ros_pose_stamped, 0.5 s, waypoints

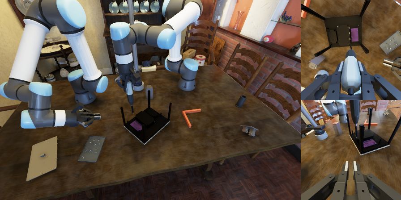R 402 -284 888, -33 82 -48, 94 30 -14, 10. L 364 -82 1031, -1 2 -100, 50 -86 -2, 32. Camera 957 -88 1446, -74 15 -66, 20 98 0
right_pose: {position: {x: 0.4023, y: -0.2843, z: 0.8881}, orientation: {x: -0.535, y: -0.672, z: -0.252, w: 0.445}}
right_gripper: {position: 0.0100}
left_pose: {position: {x: 0.3639, y: -0.0824, z: 1.0312}, orientation: {x: -0.966, y: -0.260, z: 0.000, w: 0.012}}
left_gripper: {position: 0.0323}

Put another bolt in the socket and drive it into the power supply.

right_pose: {position: {x: 0.4247, y: -0.3051, z: 0.8663}, orientation: {x: -0.640, y: -0.676, z: -0.178, w: 0.318}}
left_pose: {position: {x: 0.3653, y: -0.0755, z: 1.0186}, orientation: {x: -0.966, y: -0.259, z: -0.001, w: 0.014}}
left_gripper: {position: 0.0225}
